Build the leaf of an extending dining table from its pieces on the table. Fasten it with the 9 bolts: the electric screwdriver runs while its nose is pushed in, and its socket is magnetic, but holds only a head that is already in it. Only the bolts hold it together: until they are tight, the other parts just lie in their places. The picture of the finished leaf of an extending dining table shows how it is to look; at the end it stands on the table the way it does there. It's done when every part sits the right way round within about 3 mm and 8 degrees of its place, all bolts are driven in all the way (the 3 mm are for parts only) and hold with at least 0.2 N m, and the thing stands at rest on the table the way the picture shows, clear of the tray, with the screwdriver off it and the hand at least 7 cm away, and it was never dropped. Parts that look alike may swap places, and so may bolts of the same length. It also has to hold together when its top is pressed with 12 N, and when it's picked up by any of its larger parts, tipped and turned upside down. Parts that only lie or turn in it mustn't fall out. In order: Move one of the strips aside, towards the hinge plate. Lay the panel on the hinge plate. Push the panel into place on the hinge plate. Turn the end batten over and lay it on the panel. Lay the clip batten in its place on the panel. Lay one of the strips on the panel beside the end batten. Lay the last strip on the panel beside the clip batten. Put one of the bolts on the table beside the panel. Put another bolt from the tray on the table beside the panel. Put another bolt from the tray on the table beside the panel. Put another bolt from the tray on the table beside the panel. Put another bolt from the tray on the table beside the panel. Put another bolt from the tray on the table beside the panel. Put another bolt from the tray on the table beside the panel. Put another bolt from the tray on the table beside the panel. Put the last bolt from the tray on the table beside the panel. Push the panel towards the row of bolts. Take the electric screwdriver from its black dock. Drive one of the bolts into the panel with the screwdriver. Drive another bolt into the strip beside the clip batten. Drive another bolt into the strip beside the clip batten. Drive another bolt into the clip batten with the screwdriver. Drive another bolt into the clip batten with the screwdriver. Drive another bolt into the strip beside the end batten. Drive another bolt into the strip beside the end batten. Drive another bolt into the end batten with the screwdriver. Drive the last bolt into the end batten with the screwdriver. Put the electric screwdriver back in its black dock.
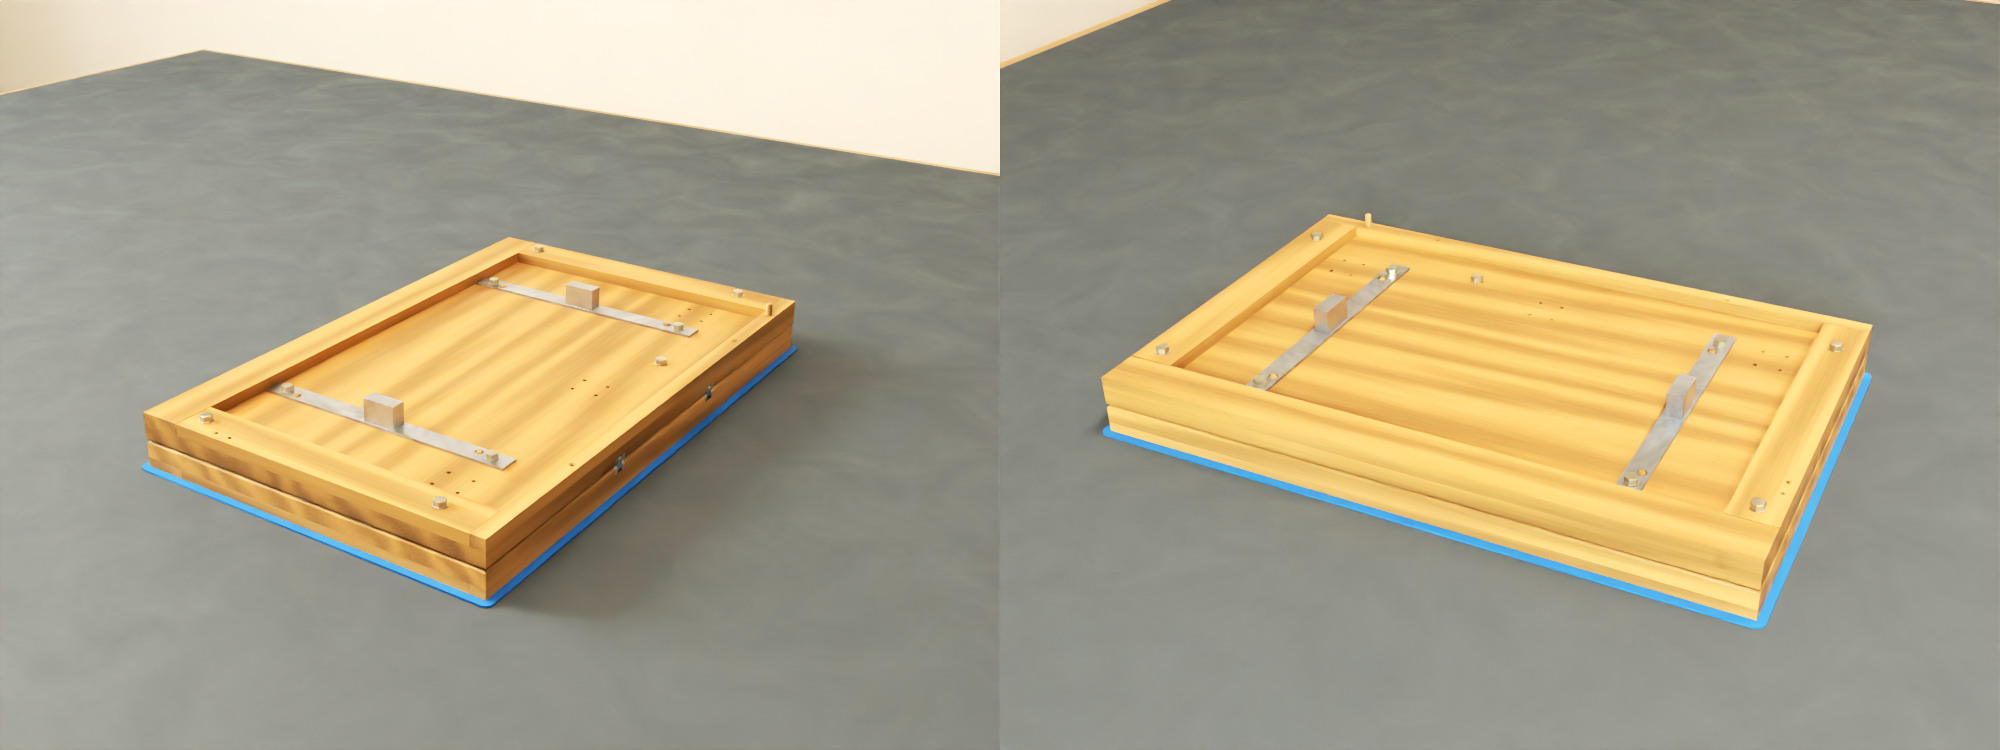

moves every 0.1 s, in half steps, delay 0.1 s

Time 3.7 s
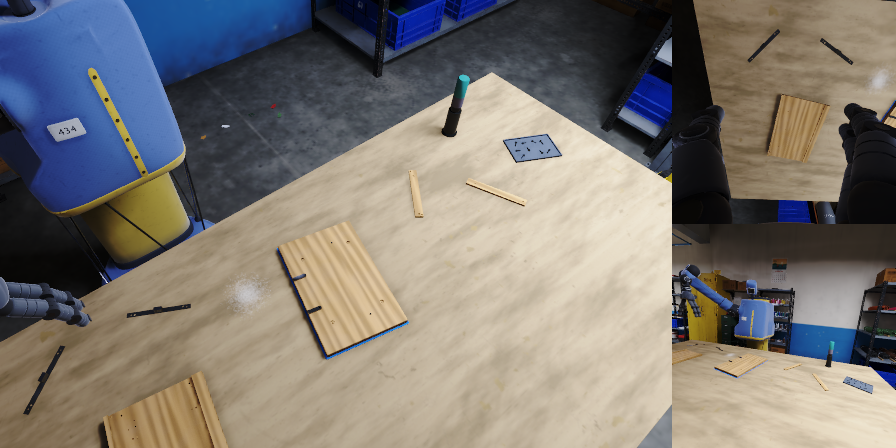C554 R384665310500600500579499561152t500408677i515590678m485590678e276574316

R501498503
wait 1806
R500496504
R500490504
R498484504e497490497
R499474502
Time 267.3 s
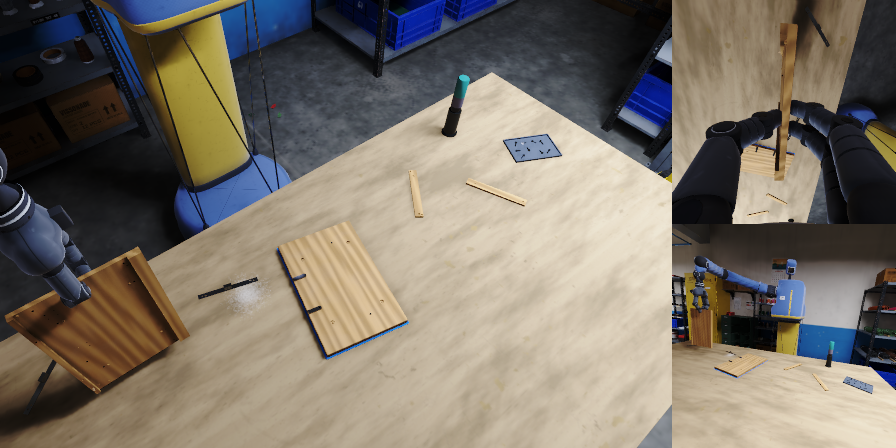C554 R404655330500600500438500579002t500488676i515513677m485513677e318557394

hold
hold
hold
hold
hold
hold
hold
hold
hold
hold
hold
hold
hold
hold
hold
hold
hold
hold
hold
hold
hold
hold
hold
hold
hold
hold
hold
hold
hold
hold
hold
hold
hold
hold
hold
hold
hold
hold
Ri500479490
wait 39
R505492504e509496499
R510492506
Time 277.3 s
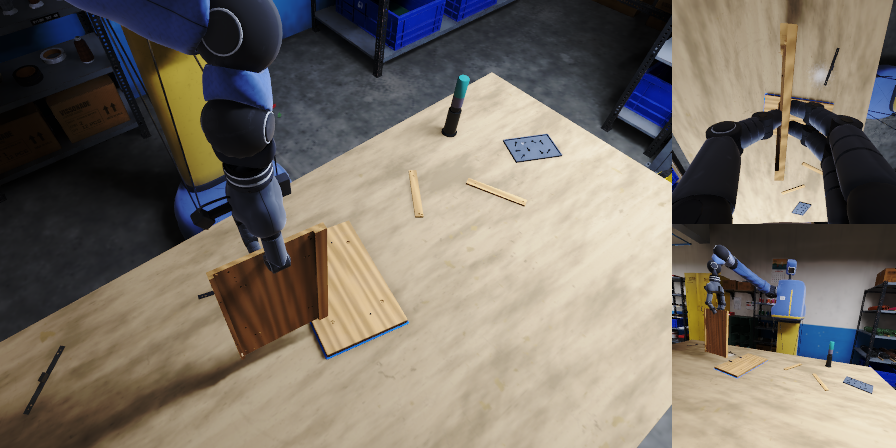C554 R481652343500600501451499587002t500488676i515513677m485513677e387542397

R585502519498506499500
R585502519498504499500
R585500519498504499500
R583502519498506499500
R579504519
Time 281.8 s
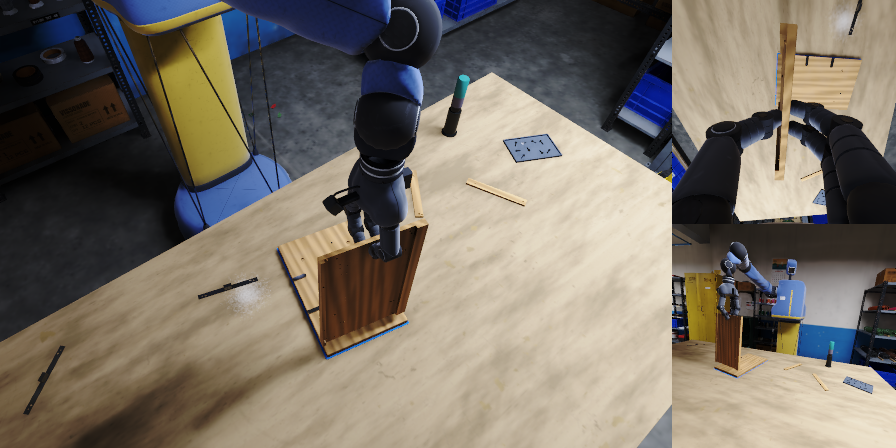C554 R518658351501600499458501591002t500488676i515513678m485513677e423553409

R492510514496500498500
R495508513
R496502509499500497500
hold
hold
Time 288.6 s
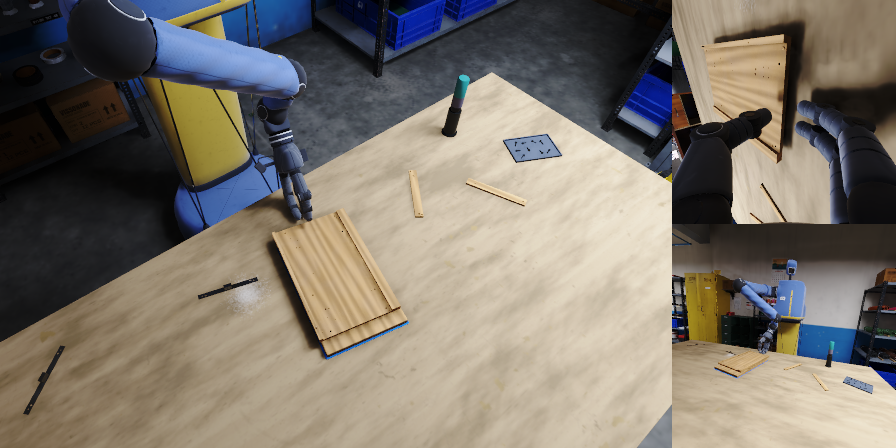C554 R483731425528575440468567567032t500472677i515527678m485527678e420596403

hold
R499498502
hold
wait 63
R500496504500502500500t500497500i500503500m500503500
R500498504502506501500
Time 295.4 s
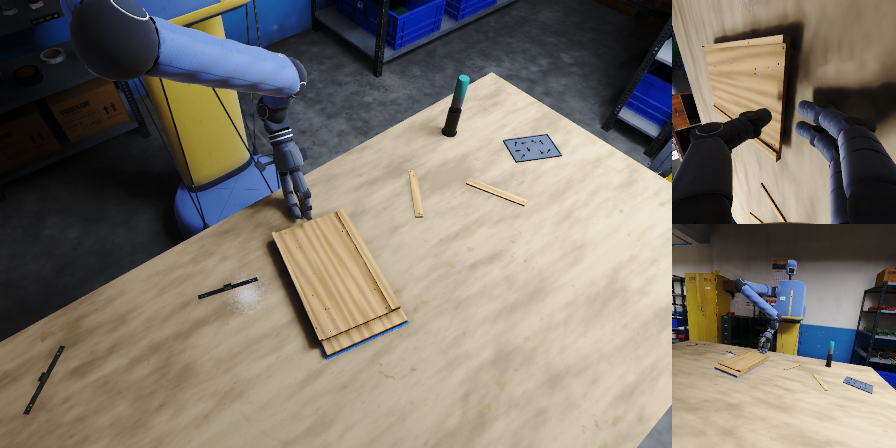C554 R483730426528575439468567568032t500472677i515527678m485527678e420596403

R500498504504510500500t500492500i500507500m500507500
R500498504508516501500t500490500i500510500m500510500e507490503
R501496503512522503500t500494500i500507500m500507500e523470512
R503496503512526503500t500489500i500512500m500512500e532456517
R503494503512526503500t500495500i500505500m500505500e523464513
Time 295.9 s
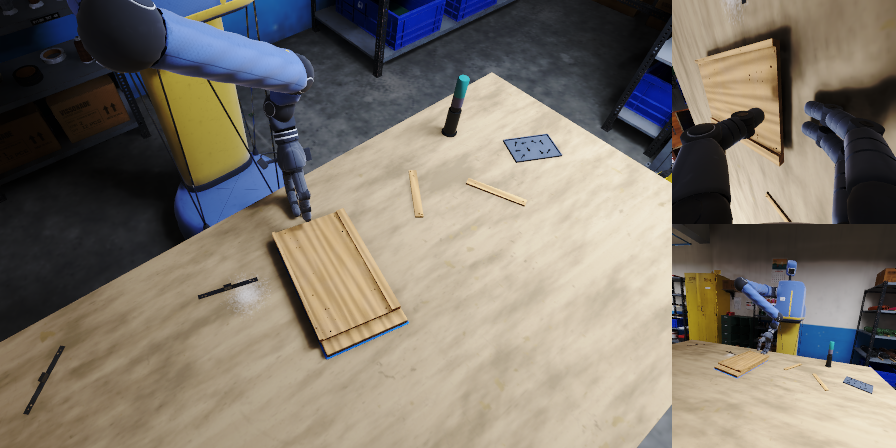C554 R483731426518579442480561577054t500461677i515538678m485538679e426592406

R504492502512526503500t500488500i500512500m500512500
R501502503516530502500t500495500i500505500m500505500e493500495
R502500501519534501500t500488500i500512500m500512500e498482499
R504492500522544498500t500495500i500505500m500505500e495470496
R506490502528556494500t500488500i500512500m500512500
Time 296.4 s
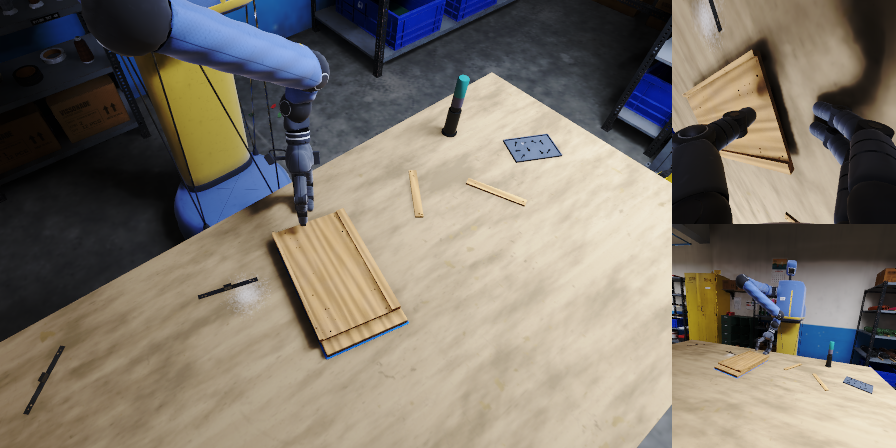C554 R483731426503586450500550586078t500449677i515549678m485549679e427588407

R501496503532564491500t500485500i500515500m500515500e447512470
R497500501533568488500
R499496502533568483500m500508499
R497494501530568480500e409528459
R497498503526564478500
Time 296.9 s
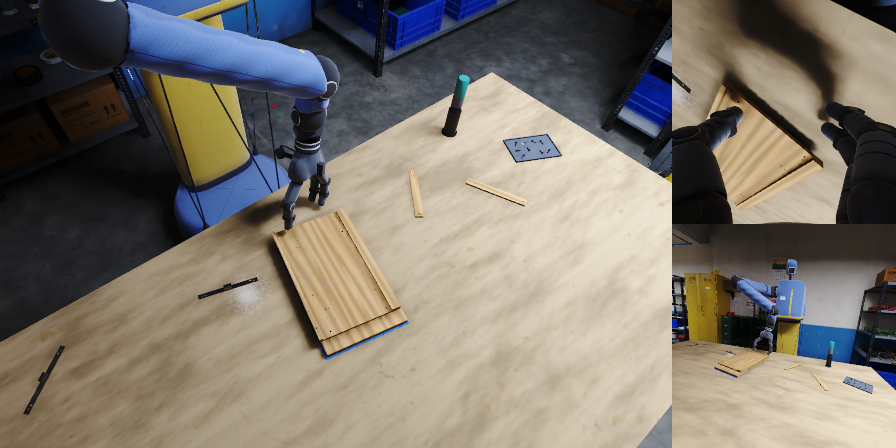C554 R483731427492597478555523580109t500433677i515565678m485565678e414589400

R497502501521560476500
R497514503516548481500
R497522501510530487500
R499526502505514493500
R501520503
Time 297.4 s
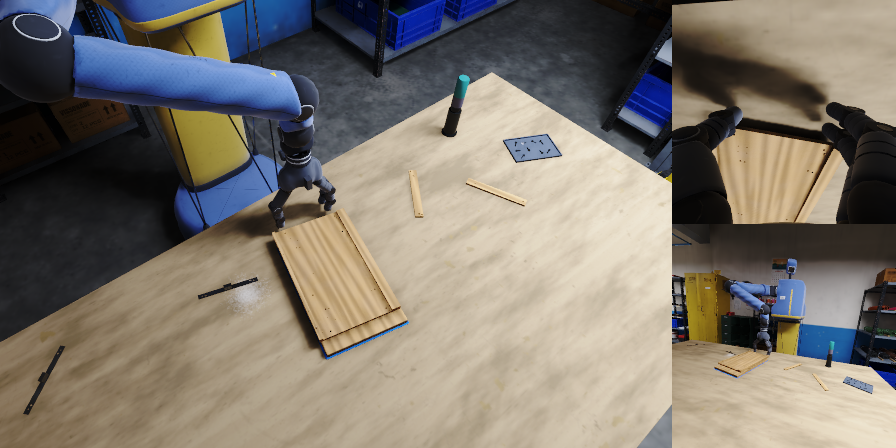C554 R483735428502600494586501551110t500433677i515565678m485565678e394599393

R501510503501500498500
R498504504
Re501500498
hold
hold
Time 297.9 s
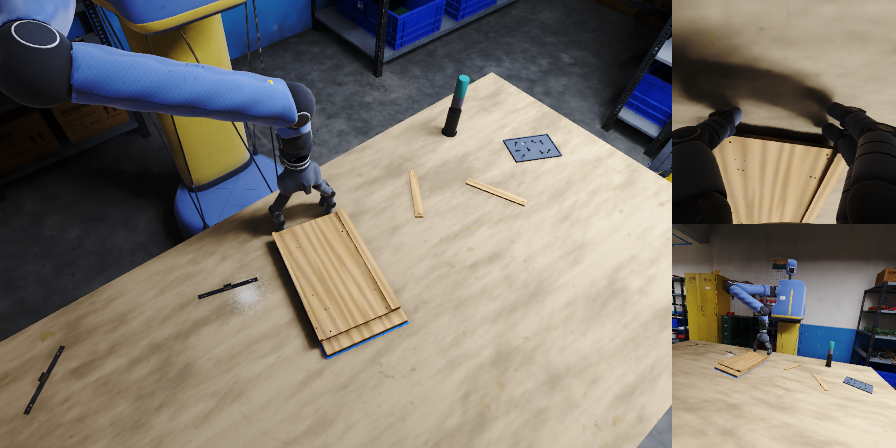C554 R483737428503600495586500551110t500433677i515565678m485565678e393600393

hold
R501500503497500501500
hold
hold
R499500502
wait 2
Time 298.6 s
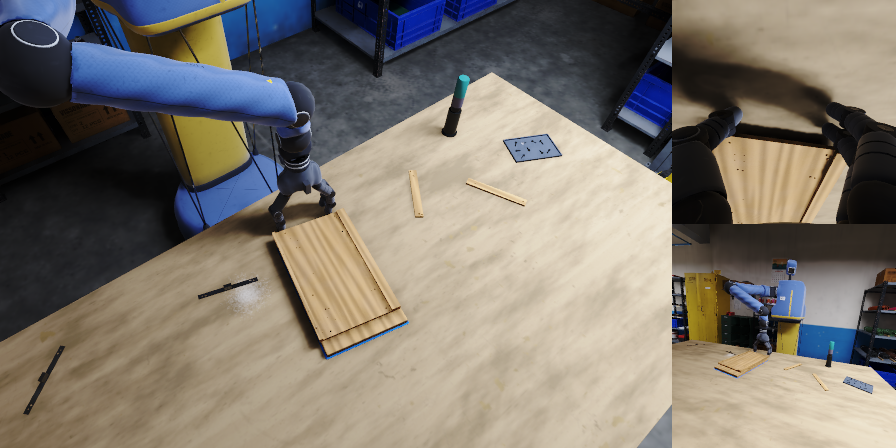C554 R483737428503600495586500551110t500433677i515565678m485565678e393600392

Ri500501500
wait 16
R501500498
R503500493
R507500488
R509500484
R509500482
R512500481i500499500
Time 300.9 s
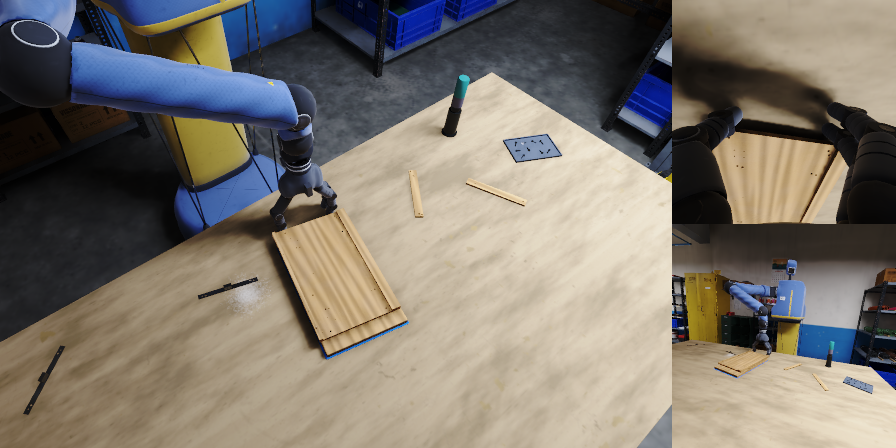C554 R484737425503600495586500551111t500433677i515567678m485565678e393600392

R514500482
R513500484t500501499i500498500
R512500487
R510500491i500498501m500501500
Ri500498501
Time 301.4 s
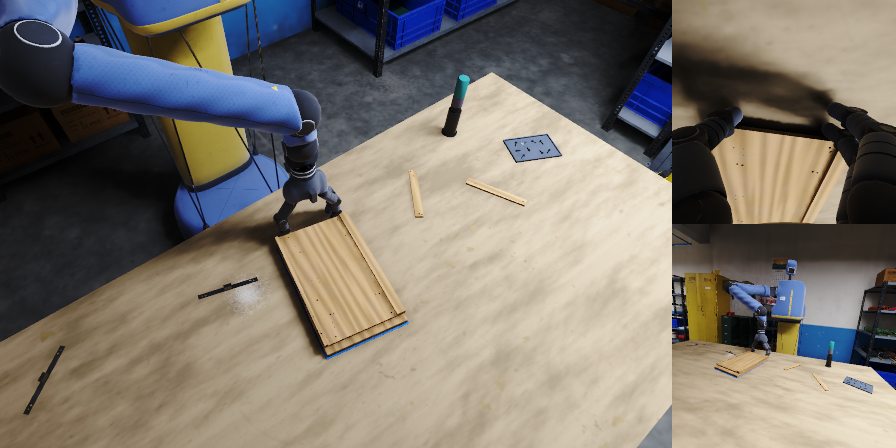C554 R487737421503600496586499551110t500433676i515566677m485565678e394600393

R503500499
R501500498
hold
R500500500i500498501
Rt500499501
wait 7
Rm500500501
hold
Rt500500499m500499500
Ri500498501
hold
hold
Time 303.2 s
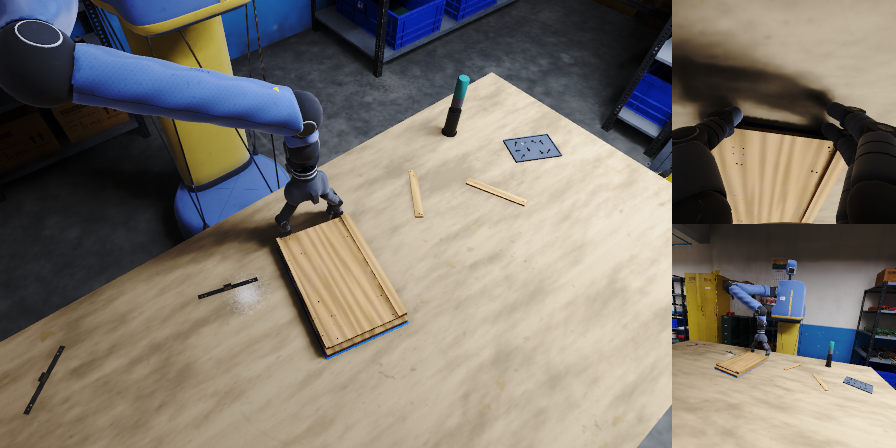C554 R487737420504600496586499551110t500433676i515566678m485565678e394600393

hold
hold
Rm500501500
hold
Rt500501501
hold
Ri500498500
hold
hold
hold
Rt500499500
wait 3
Rt500500499
hold
hold
Rt500499500
Rt500499500
R501500498m500501499
R502500496
R502500494
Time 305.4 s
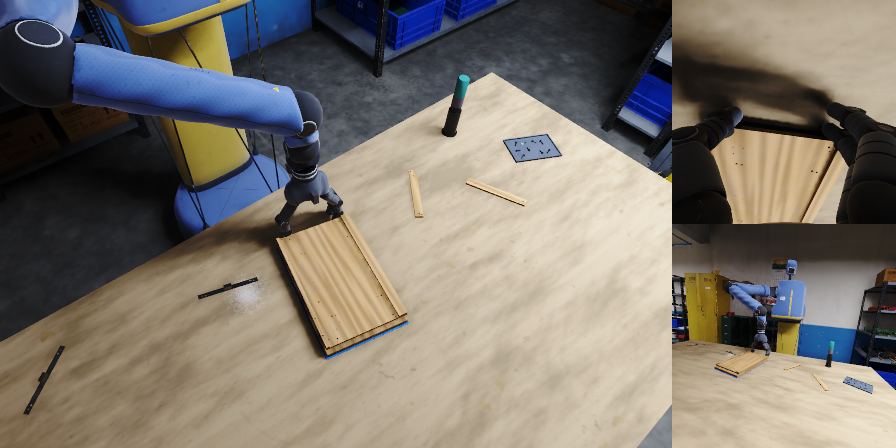C554 R488737420504600496586499551110t500433676i515566678m485566678e394600393

R500500494
R500500494m500500501
R500500494m500499501
R502500494
R503498493i500497501
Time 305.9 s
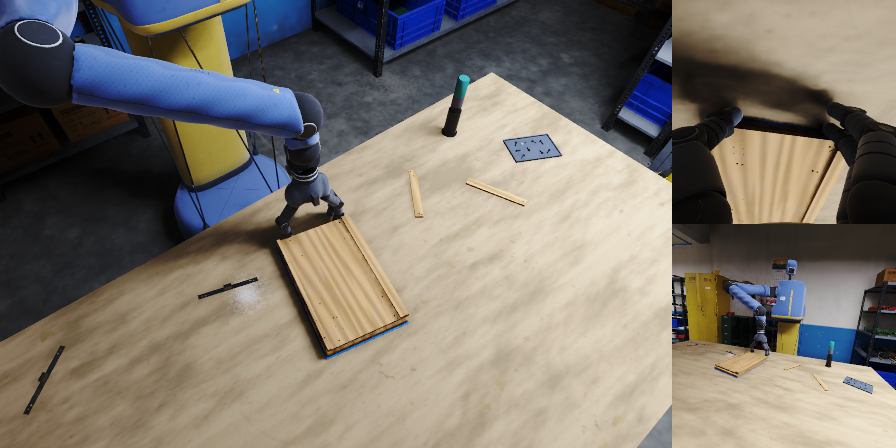C554 R488737419503600496586499551111t500433676i515566678m485566678e394600393

hold
R502500494
R502500496t500500501
R502500496m500499500
R502500494
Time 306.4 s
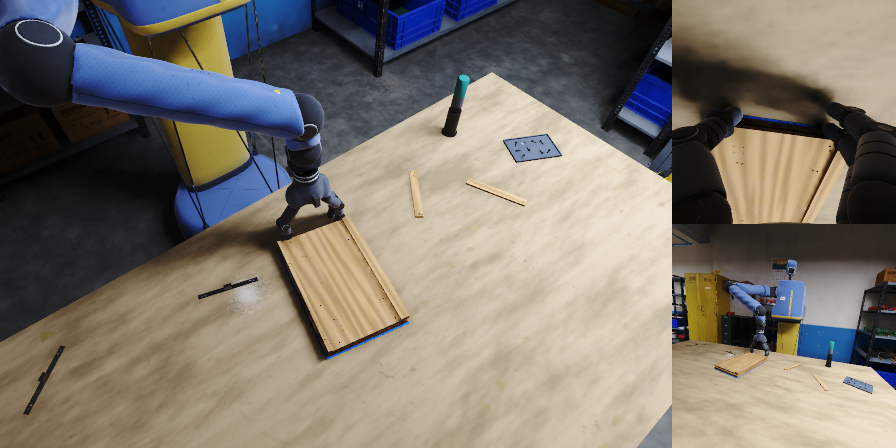C554 R488737418503600496586499551110t500433677i515565678m485566678e394600393

Rt500501500
R503500493e507496503
R499498502500500500500
R499500502
R499500502497500501500i500499500
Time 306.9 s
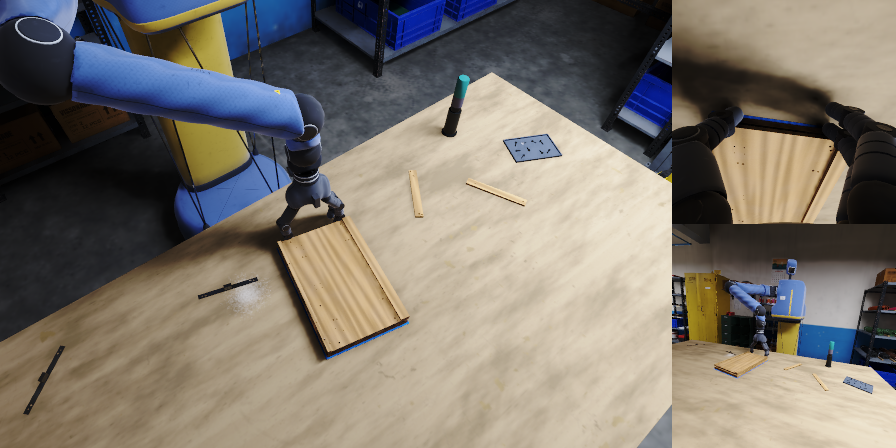C554 R488737418503600496586499551109t500433677i515564678m485566678e395599393

R500498500
Ri500499500
Rt500499499i500501500m500498500
R499500502
R498500506
R496496509
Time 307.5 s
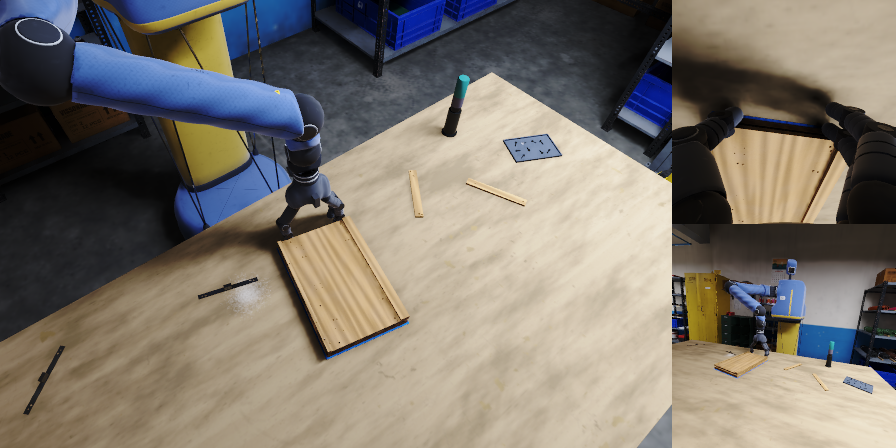C554 R488737418503600496586499551109t500433676i515565678m485565678e394600393

R493486512
R495472513m500501500
R497454507t500500501
R500448506
R500458504
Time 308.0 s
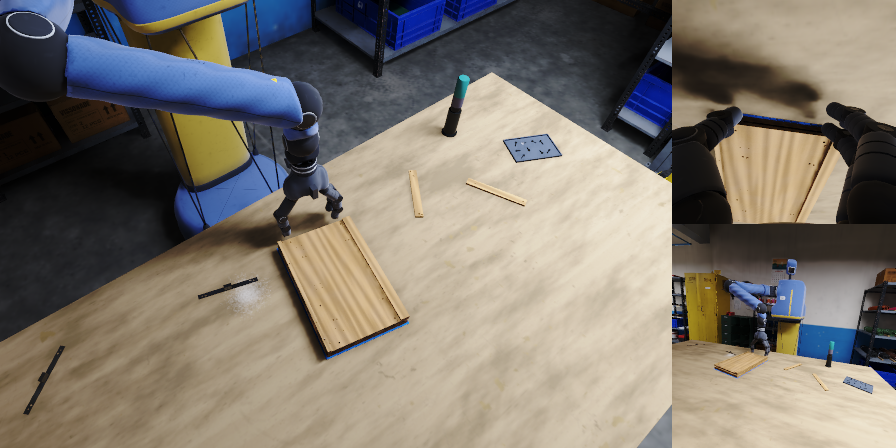C554 R487730420503600495586500551110t500433676i515566678m485565678e394597392

R503472503
R503486503
hold
hold
hold
hold
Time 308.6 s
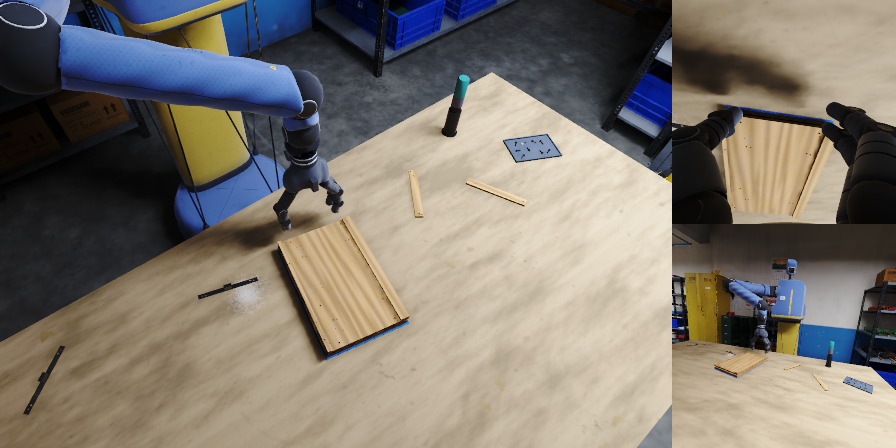C554 R487726420503600495586500551110t500433677i515566678m485565678e393594392

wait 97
R505492498500494500500
R516488492501486503500e516486504
R539482479503470503500
R563478467504452506500
R578478456506440507500
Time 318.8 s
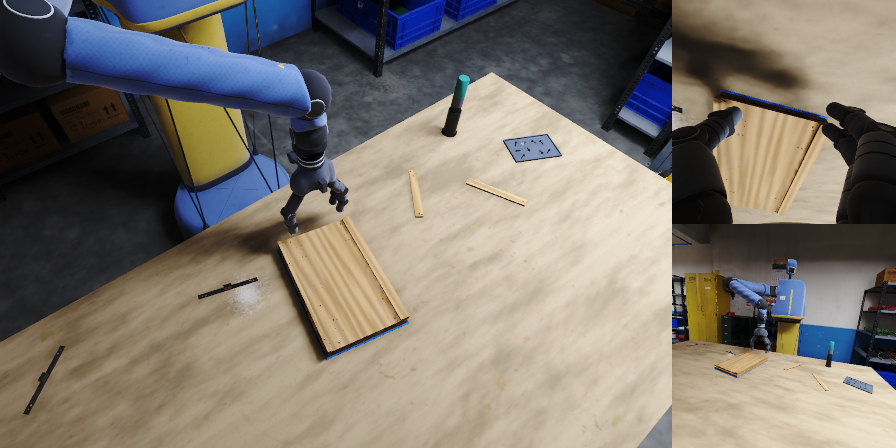C554 R493724417502600497577501564110t500433677i515566678m485565678e396591393

R585480455505434509500e592472535
R583486454504430510500
R585490455503430510500
R583500454501430509500
R581508455500432511500e623500576
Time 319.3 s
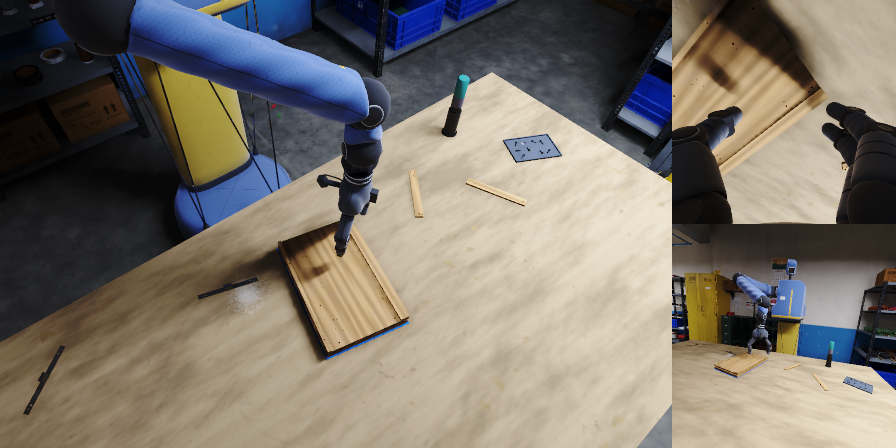C554 R514721404494600501526500597110t500433677i515566678m485565678e420584403

R581516455498432510500
R580522457496436509500
R565532468495450507500e592562581
R544548481494466504500e564584565
R516554492495482502500e535582542
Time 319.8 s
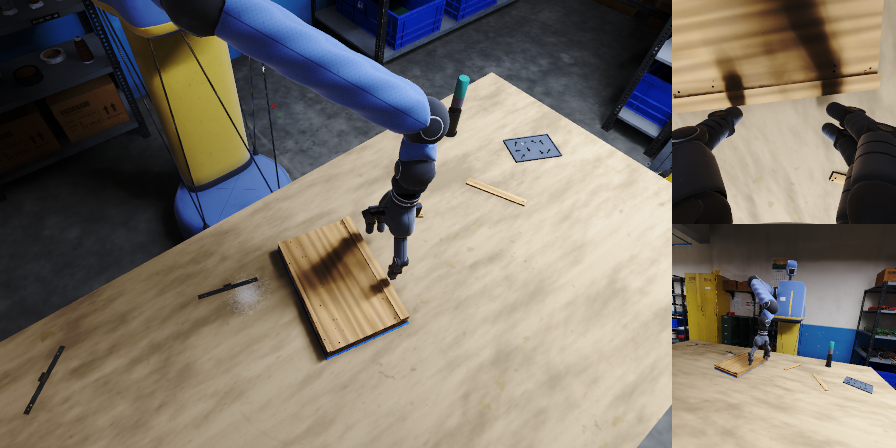C554 R533727393486599496472500596110t500433677i515566678m485565678e449590424

R503552499
R495542502
R497520501
R498508504
R498508506498500499500
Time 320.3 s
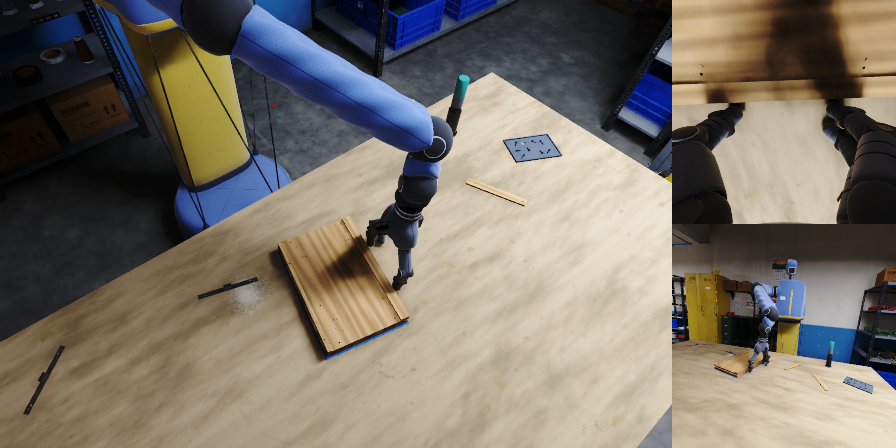C554 R535736392486599495467500594111t500433677i515565678m485566677e454602429

hold
R498508504m500500501
hold
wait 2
Rm500499502
hold
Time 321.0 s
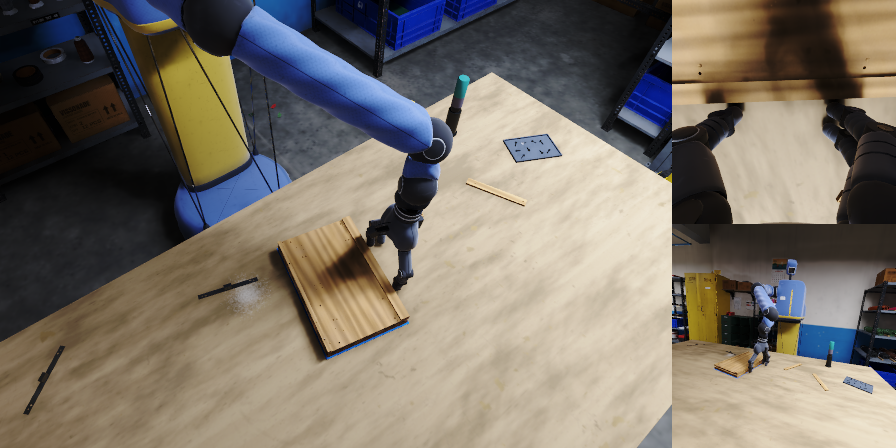C554 R535736392486599496467499594111t500433677i515565678m485566678e454602429

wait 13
Rm500499500
hold
hold
hold
R496506505
R493506501
R491506501
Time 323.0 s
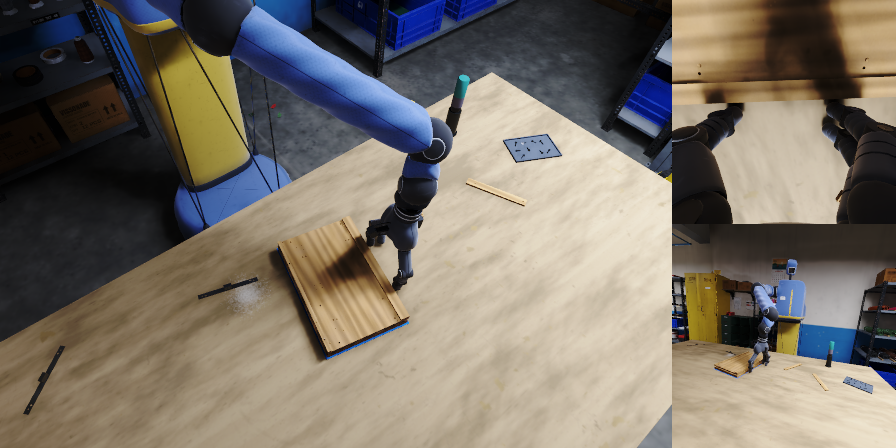C554 R535737392486599496467499594110t500433677i515565678m485566678e454602429

R489506500
R487506499
R487506499m500499502
R489506500
R491506501
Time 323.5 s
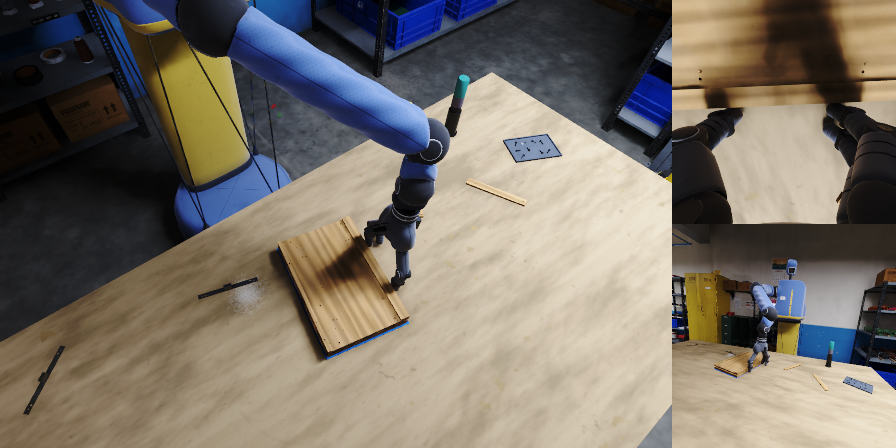C554 R533736392486599496468499595111t500433677i515565678m485567678e452602427

R491506501
hold
R490508503m500497501
R490508503t500501500m500499501
R488508502t500505500i500497500m500497500
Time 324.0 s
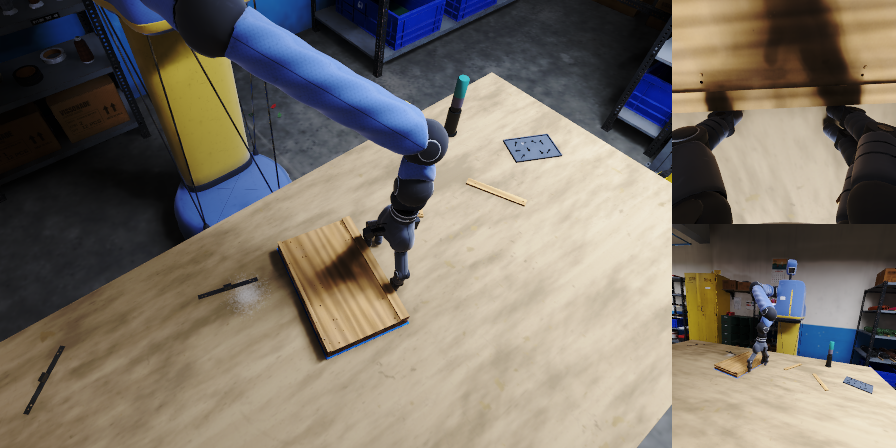C554 R533736391486599496468499595111t500433677i515566678m485567678e451601427

Rt500508500i500494500m500495500
R489508500t500510500i500492500m500493500
R489506500t500506501i500494501
R499496502500500500500t500500501i500498501m500495501
Rt500497500
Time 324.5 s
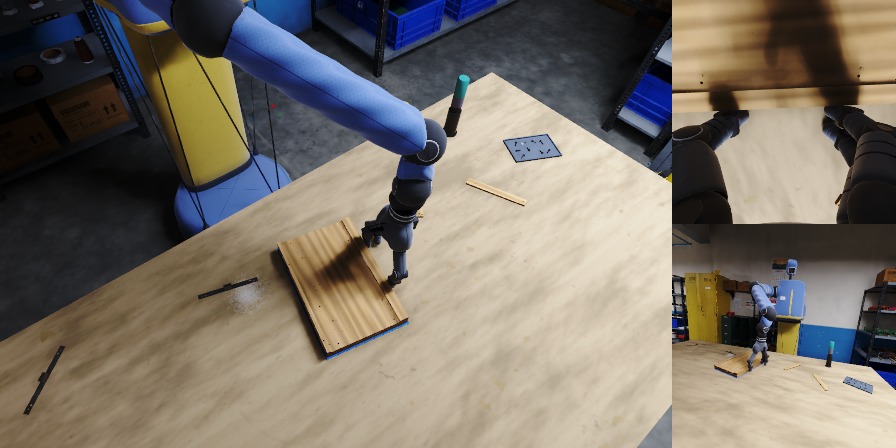C554 R532736392486599496468499595100t500442677i515562678m485565678e451601426

R499498502
hold
hold
hold
Rt500499500
R498498504t500498500i500501500m500501500
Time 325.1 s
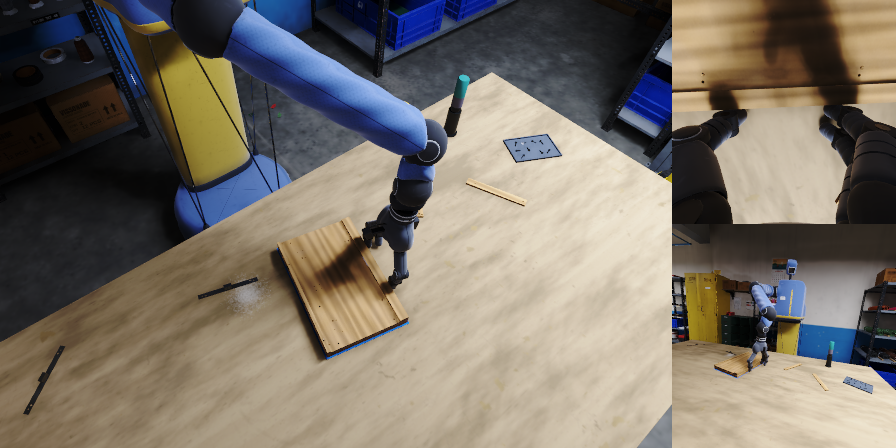C554 R532736391487599496468499595101t500439677i515562679m485562678e451601426

R502498505t500497500m500502500
R506492507i500502500
R509480510t500497500m500502500
R509464510t500497499i500503499m500503499
R498498504
Rm500502500
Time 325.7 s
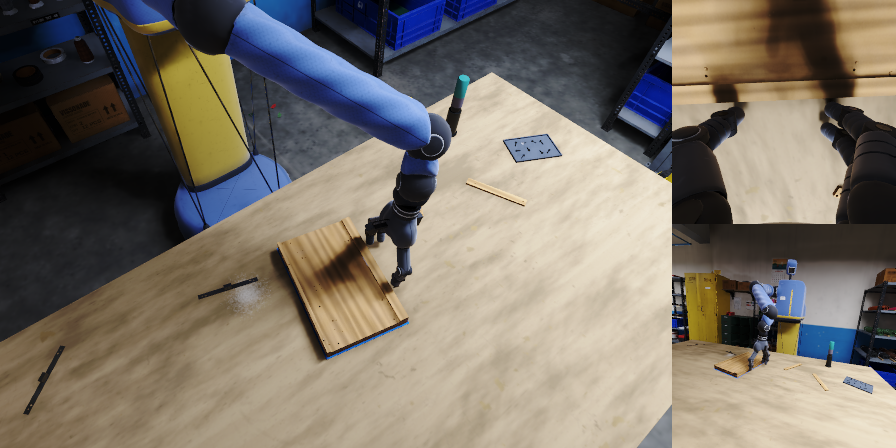C554 R534732392487599496468500595107t500434677i515564678m485564678e451599426

Rt500499500
R500496500
hold
R498496504
R503476503497500501500
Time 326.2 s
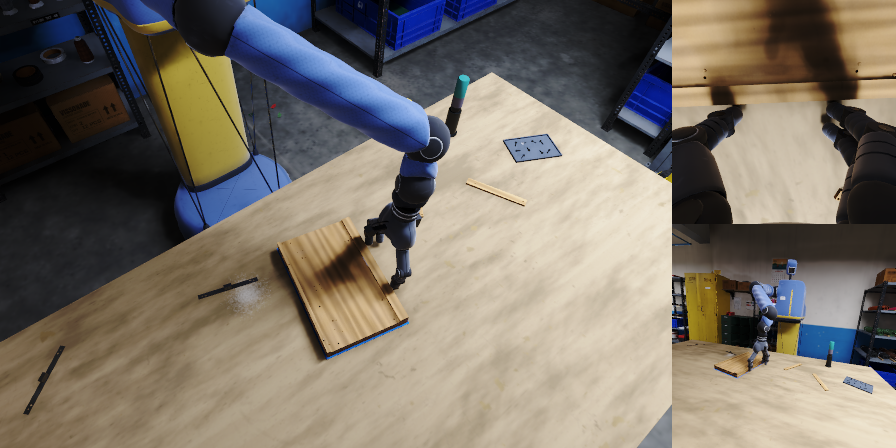C554 R533735392487599496468499595110t500433676i515565678m485566678e451600426

R505452504496500500500
R505448504496500500500
R499462502
R497482503
hold
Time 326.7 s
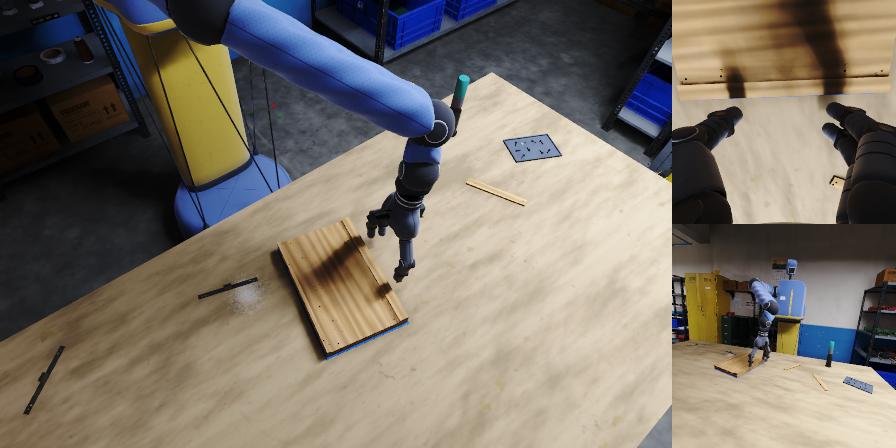C554 R534726392486599494467502595110t500433676i515565678m485566678e450593425

hold
hold
hold
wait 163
R500494504
R500490504
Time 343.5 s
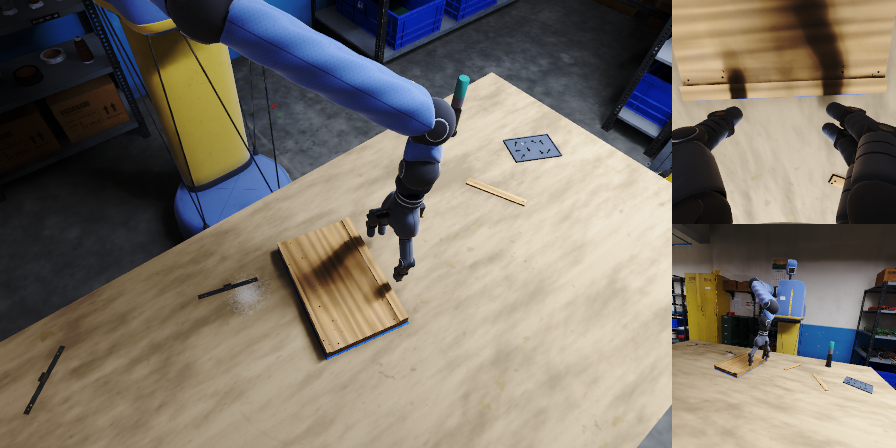C554 R534726392486599494468501595110t500433676i515565678m485566678e451593425

R498486504
R497482501
R499480502
R498480504
R498484506
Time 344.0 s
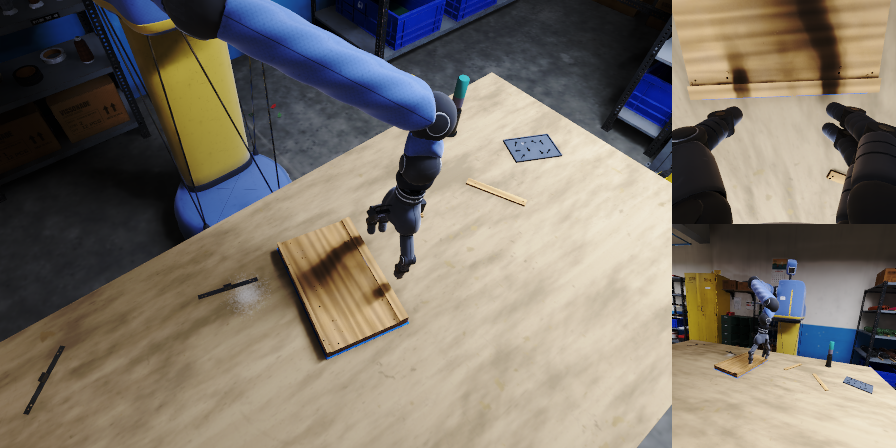C554 R534722392486599494468501595110t500433676i515565678m485566678e450590424

R498488504
R500492504
hold
hold
hold
hold
